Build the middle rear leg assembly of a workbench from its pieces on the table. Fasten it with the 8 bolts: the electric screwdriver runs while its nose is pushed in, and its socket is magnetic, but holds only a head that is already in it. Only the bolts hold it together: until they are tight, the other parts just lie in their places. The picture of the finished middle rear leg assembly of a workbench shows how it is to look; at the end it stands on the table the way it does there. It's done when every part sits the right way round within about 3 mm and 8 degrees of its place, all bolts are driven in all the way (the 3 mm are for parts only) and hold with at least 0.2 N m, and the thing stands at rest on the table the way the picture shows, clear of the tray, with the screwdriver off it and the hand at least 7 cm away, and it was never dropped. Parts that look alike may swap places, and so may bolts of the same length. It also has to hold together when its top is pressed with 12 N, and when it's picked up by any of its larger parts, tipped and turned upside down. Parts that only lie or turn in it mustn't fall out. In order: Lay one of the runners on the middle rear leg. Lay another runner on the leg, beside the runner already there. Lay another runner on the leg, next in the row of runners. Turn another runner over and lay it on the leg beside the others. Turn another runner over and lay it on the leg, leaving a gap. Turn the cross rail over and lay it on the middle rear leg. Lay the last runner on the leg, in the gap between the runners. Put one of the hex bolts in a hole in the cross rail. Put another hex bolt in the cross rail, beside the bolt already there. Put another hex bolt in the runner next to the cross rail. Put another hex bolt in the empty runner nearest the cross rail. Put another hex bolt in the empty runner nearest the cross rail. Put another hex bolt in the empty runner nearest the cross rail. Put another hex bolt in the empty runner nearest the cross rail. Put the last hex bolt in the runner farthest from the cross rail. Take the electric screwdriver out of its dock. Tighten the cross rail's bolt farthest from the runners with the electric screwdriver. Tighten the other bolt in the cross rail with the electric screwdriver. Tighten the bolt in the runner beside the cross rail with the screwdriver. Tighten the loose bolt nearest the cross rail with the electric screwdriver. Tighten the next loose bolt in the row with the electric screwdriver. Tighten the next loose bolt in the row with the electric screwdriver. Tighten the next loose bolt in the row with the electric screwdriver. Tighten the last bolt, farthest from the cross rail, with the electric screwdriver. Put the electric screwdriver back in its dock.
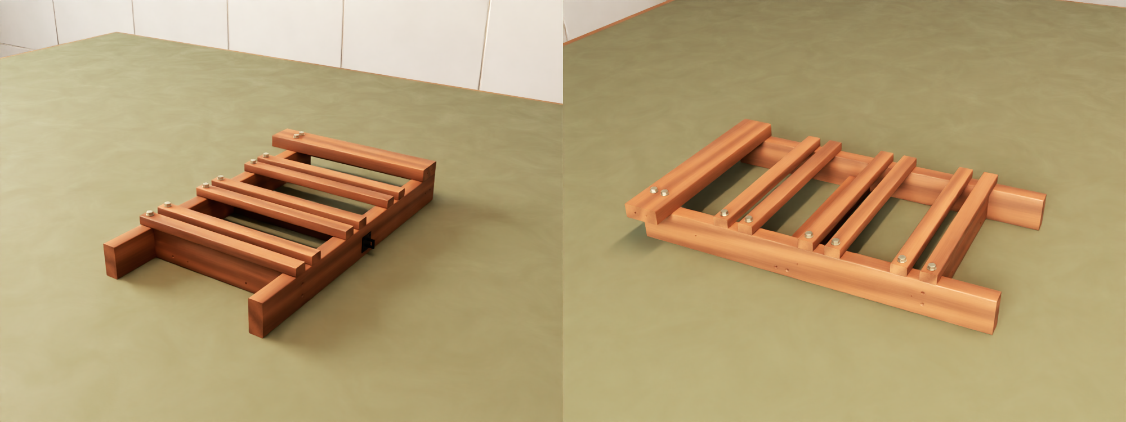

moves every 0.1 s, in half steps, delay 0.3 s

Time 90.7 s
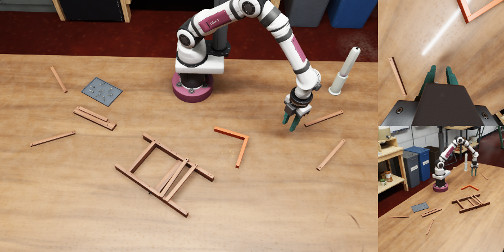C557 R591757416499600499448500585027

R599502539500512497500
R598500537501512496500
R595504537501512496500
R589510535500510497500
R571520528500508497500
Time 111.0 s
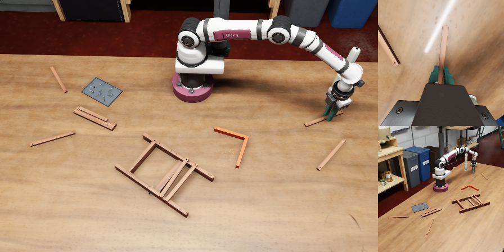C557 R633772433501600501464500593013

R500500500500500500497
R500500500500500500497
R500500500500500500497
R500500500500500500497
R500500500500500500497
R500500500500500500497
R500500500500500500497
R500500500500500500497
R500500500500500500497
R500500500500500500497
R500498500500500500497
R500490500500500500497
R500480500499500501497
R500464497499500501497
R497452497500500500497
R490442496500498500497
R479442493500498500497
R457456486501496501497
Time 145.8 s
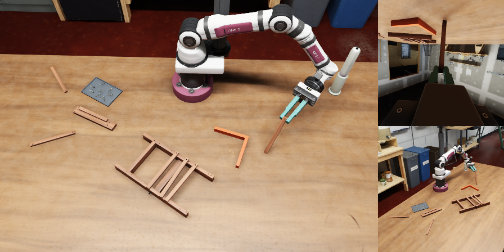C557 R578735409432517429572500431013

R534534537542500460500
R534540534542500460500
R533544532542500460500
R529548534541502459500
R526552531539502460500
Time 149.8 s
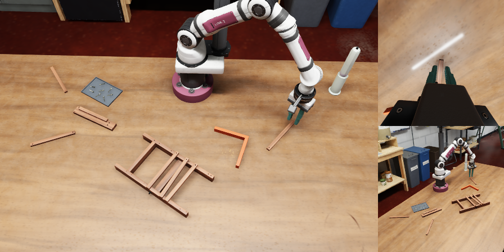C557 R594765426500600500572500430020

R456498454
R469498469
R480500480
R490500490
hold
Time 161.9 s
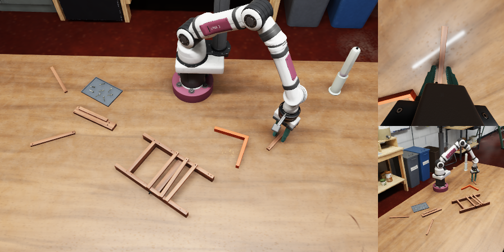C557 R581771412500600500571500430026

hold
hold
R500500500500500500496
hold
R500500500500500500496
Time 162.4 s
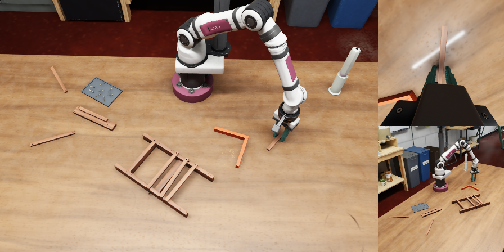C557 R581772412500600500571500430022

hold
R500500500500500500496
hold
hold
hold
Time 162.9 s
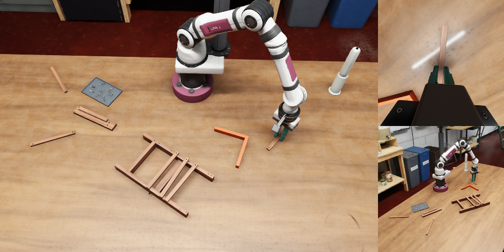C557 R581772412500600500571500430013

R500500500500500500497
R500500500500500500497
R500500500500500500497
R500500500500500500497
R500500500500500500497
R500500500500500500497
R500500500500500500497
R500500500500500500497
R500500500500500500497
R500500500500500500497
R500496500500500500497
R500488500500500500497
R499474501500500500497
R500458500500500500497
R497446500500502500505
R490442496500506500500
R476446493501516501500
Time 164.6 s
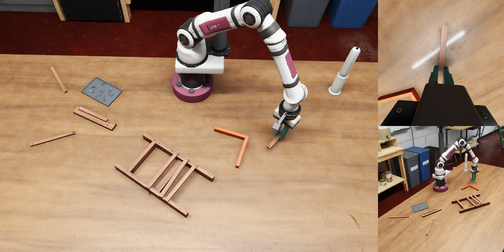C557 R581768412500600500571499430013

R460460492501530501500
R445476488500542503500
R431488482500554503500
R421498481501560501500
R418504481501564501500
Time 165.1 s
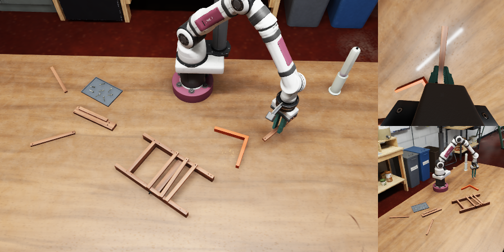C557 R574754411501600499559499419013

R416504482500564503500
R418504481500564503500
R418502481500564503500
R415502481500562503500
R415500481500562503500
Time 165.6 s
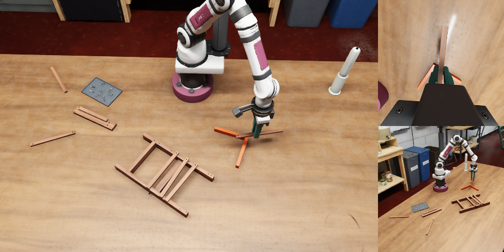C557 R554754406501600500506500400013

R416500479500564503500
R418500481500564503500
R418502481500564503500
R416502479500564503500
R416502479500564503500
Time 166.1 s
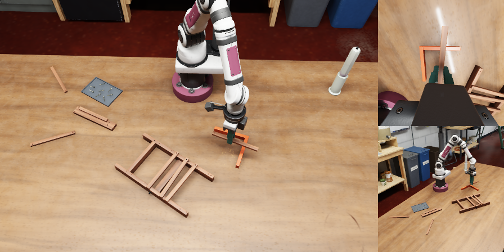C557 R532754401501600500450501413013

R415500481499564501500
R415500481497564503500
R416502479499564504500
R416502479500564503500
R416502479500564503500
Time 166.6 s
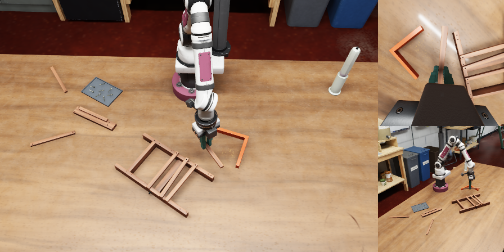C557 R511754396502600500411501455013

R416502479500564503500
R416500477500562503500
R416500477500562503500
R425506479500558503500
R439516485500548503500
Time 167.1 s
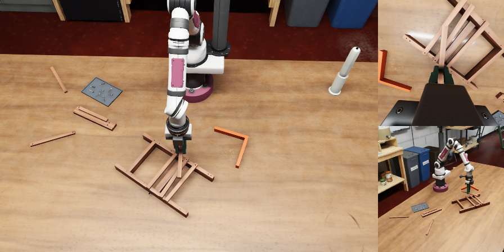C557 R489754390501600499401501512013

R456522490499534501500
R473526493499520501500
R486526497499510501500
R493522499
R499516499
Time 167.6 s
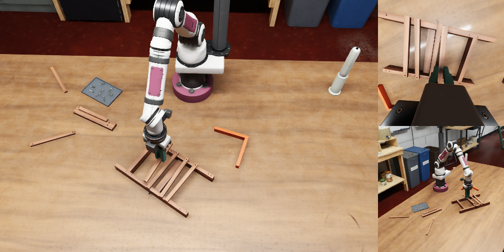C557 R474757386500600500415500552013

R500508500
R500504500
hold
hold
hold
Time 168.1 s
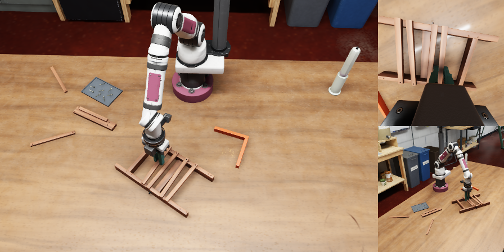C557 R472762386500600499416500554013

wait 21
R500502500
R500504500
R499506499
R497508500
R497508500
hold
hold
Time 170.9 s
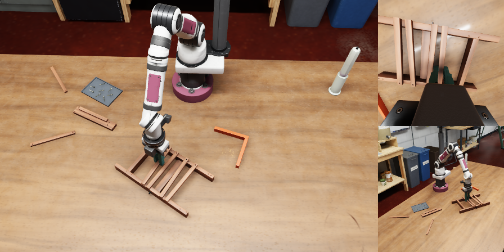C557 R472763385500600499416500554013

hold
hold
hold
hold
hold
hold
hold
hold
R500502500
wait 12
R501502501
hold
hold
hold
hold
hold
hold
hold
hold
R500502500500500500515
R500502500500500500505
hold
R500502500
R500500500500502500496
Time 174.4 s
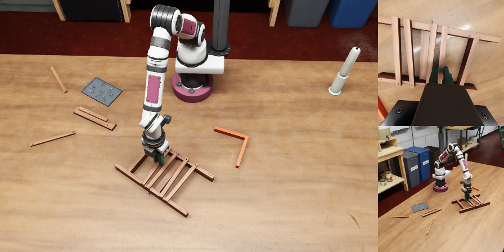C557 R472764386499600499416500554013

R500500500
hold
R500500500500498500497
hold
hold
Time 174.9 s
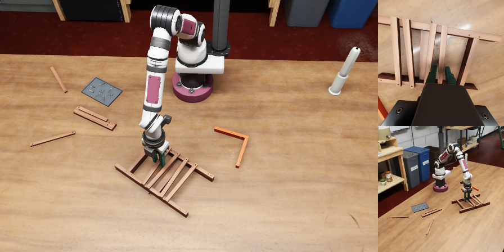C557 R472764386500600499416500555021

hold
hold
hold
hold
hold
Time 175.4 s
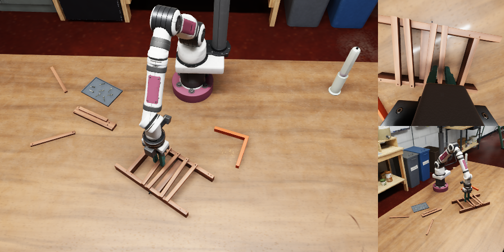C557 R472764386500600499416500554018

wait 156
R500494500
R499486501
R489478503500504500500
R476474507500506500500
R456476516500508500500
R437480525500512500508
R420490530501516501500
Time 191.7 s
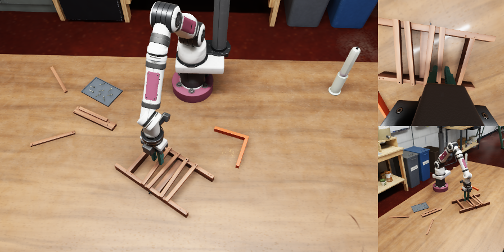C557 R471760386500600499417500556018

R411498533501520501500
R408502533501520501500
R407504532501520501500
R404502532501520501500
R403498533501520501500
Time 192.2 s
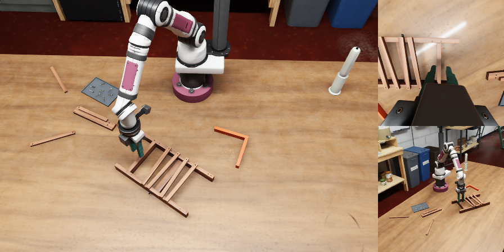C557 R451757393500600499425501566026

R401498532501520501500
R401498532501520501500
R403500533501520501500
R405500533500520503500
R405502533500520503500
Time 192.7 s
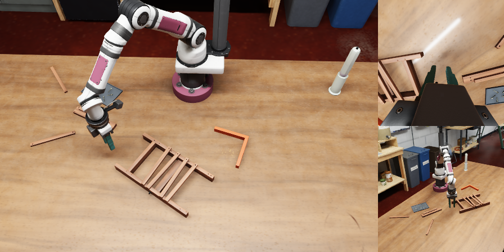C557 R426757401501600500438501579026

R406500536501520501500
R404500537501520501500
R403500536500520503500
R405506533500518503500
R413514532501516501500
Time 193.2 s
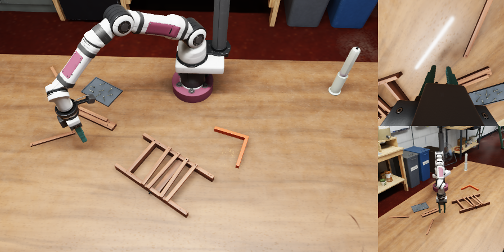C557 R400757410501600500454501589026

R428522527501514501500
R448526519500512503500
R470526510
R486524503
R494516500
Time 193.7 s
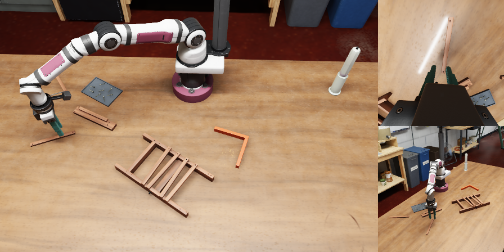C557 R380759418502600500467500594026

hold
hold
hold
hold
hold
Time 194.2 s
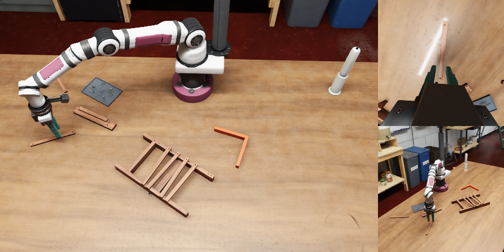C557 R376764419501600500469500595026

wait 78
R503500500
R507502501
R513506504
R520510508
R527514513
R533516512
R531518511
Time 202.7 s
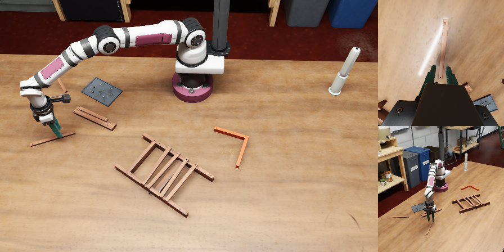C557 R377764419500600500469500595026

R527520510500498500500
R520518506
R510514501
R504512501501500499500
R501510501
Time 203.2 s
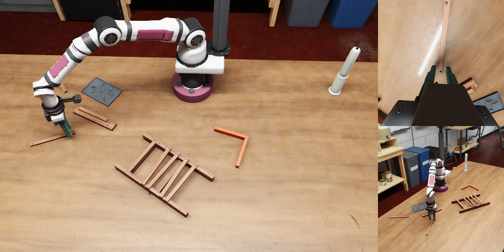C557 R385769422500600500469500595026

hold
R500502500
R500500500500500500497
hold
hold
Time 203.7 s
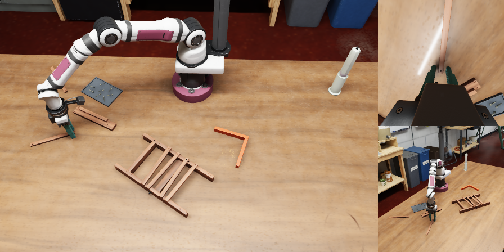C557 R386772423500600500468500595026

R500500500500500500497
hold
R500500500500500500497
hold
R500500500500500500497
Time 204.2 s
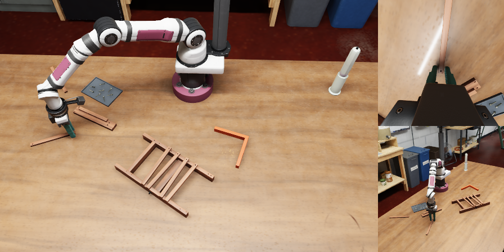C557 R386772423500600500468500595020

hold
R500500500500500500497
hold
R500500500500500500497
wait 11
R500498500
R500492500
R500482500
R501468499
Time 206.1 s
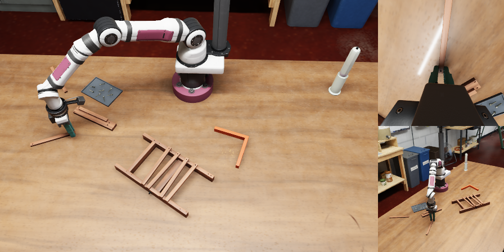C557 R386772423500600500468500595013

R501452499
R500436497
R501430493497506497500
R508432483493514493500
R518442473489522489500
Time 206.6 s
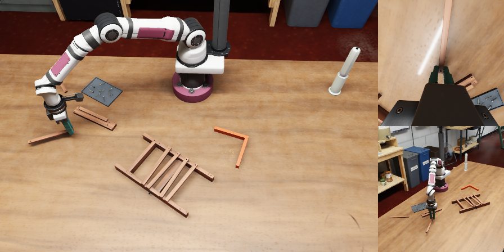C557 R387765423500600500469500595013

R529456462484532485500
R536466454481538479500
R539472449480542475500
R542474446480546472500
R542474443480546469500
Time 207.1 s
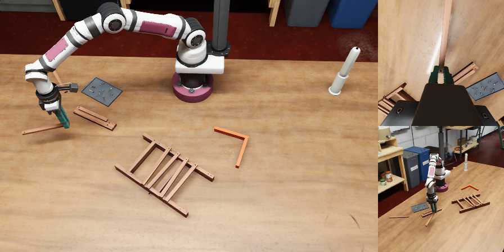C557 R390749417506599492484509598013

R541474442481544468500
R541474442483544466500
R542474443486542463500
R542474443486540461500
R543472445487540459500
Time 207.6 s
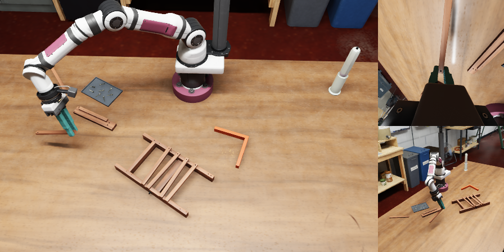C557 R401741402523593470528524593013

R543472447488538458500
R541472450490534456500
R535476453486528455500
R527480462478522456500
R517486477470514459500
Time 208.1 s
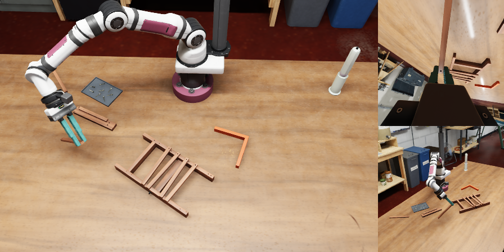C557 R411733388538577449567516573013

R508490489464506462500
R501492499459502465500
R497494503454502466500
R494494506453500465500
R494494509453500468500
